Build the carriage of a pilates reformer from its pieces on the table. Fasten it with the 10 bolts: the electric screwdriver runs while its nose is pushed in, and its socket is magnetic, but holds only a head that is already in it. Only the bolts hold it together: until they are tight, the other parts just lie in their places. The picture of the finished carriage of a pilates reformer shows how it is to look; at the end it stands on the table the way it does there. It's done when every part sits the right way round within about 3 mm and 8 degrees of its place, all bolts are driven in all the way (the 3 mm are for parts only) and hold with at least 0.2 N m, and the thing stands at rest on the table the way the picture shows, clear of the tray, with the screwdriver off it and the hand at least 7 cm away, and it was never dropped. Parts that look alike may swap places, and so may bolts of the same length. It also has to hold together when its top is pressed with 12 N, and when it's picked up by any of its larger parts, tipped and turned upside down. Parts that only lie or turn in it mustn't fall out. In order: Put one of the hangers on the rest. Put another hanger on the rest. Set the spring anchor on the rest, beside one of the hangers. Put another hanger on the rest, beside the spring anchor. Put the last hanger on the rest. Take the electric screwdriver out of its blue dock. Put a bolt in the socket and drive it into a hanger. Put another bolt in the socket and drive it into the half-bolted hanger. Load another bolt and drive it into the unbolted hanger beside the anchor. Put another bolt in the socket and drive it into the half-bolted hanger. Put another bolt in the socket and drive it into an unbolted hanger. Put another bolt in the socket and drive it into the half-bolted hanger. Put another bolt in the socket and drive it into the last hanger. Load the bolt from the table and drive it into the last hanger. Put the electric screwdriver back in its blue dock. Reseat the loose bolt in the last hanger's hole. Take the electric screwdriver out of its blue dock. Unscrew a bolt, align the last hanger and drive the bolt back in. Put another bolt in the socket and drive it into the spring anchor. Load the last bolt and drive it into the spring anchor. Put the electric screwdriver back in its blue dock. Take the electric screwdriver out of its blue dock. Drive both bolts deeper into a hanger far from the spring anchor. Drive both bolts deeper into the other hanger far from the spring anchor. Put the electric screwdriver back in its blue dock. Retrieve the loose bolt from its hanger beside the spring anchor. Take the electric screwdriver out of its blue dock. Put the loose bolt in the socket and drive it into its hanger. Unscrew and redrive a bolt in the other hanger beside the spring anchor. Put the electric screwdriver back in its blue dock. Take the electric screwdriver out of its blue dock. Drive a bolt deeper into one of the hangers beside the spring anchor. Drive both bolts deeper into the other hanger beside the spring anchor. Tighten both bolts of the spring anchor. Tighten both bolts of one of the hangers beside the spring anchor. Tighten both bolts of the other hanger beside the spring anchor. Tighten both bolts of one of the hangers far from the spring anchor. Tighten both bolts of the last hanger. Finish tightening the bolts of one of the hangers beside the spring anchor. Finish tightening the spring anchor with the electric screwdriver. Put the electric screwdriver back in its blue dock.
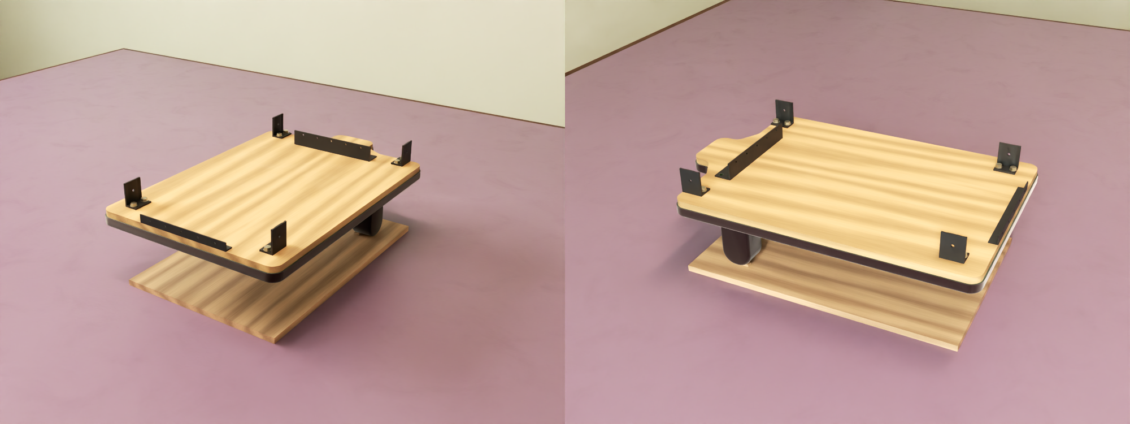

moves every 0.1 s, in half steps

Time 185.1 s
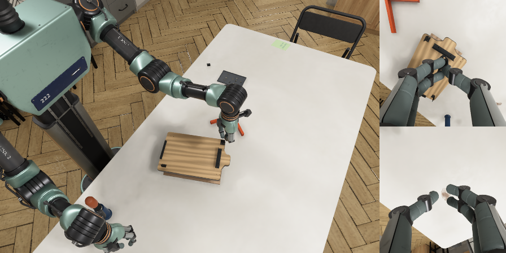C556 R437722286516599500583487554012t500485646i512514646m488514647e364694324 L526703375499600508536508407000t500507645i512496647m488496646e461663416

L503428450508446491500
L498444464507460492500
L498460477504474495500
L496480491500486497500
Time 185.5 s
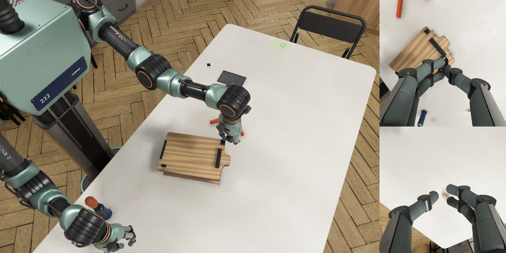C556 R437722286516599500583487554012t500485646i512514646m488514647e364694324 L526693368501599512559509420000t500507645i512496647m488496646e462651409

hold
hold
L498500504500500500500
hold
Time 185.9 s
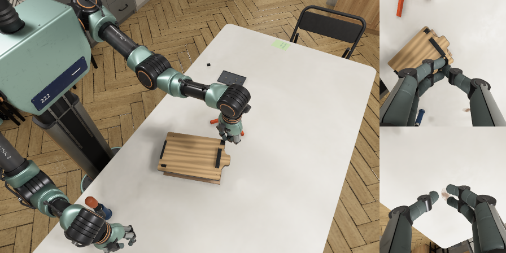C556 R437722286516599500583487554012t500485646i512514646m488514647e364694324 L526693368501599512560509421000t500507645i512496647m488496646e462650409

hold
B500499500
B499490500
B497476500
B496464500
